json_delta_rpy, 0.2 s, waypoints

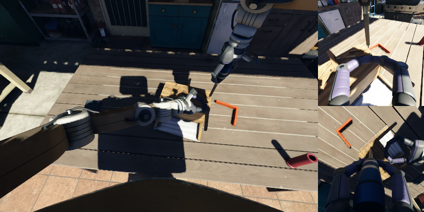R 486 -247 309, 0 1 -100, -50 87 1, 22, tips 0 -21 145, 0 18 146. L 454 -202 200, 46 -80 -38, -87 -50 0, 0, tips 0 7 130, 0 -6 131. Base. Head 0 55. Camera 89 -4 686, 57 0 -82, 0 -100 0

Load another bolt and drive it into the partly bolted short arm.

{"right": {"position": {"x": 0.3, "y": 2.1, "z": 0.4}, "rotation": {"roll": -0.1, "pitch": -0.2, "yaw": 0.3}, "grip": 0.06, "thumb": {"thumb_x": 0.0, "thumb_y": 21.9, "thumb_z": -9.9}, "index": {"index_x": 0.0, "index_y": -28.8, "index_z": -14.2}}, "left": {"position": {"x": 0.4, "y": 1.8, "z": 0.0}, "rotation": {"roll": 0.1, "pitch": -0.2, "yaw": 0.0}, "grip": 0.01, "thumb": {"thumb_x": 0.0, "thumb_y": -2.8, "thumb_z": -1.7}, "index": {"index_x": 0.0, "index_y": 4.7, "index_z": -2.7}}, "base": {"forward": 19.2, "left": -80.9, "turn_left": 10.7}}
